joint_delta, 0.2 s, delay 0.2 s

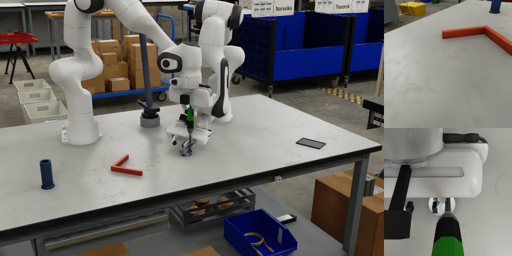R joints 24 8 22 132 -5 40 -70, 422 17 190, 0 0 -100, 87 49 0, 27. L joints 28 30 13 146 161 65 -7, 385 -15 39, 47 -82 -33, -87 -50 -2, 40. Camera 1992 -768 749, -84 42 -34, 45 89 1

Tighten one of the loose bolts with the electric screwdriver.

R500503499503497495502473 L499509500494494495509501
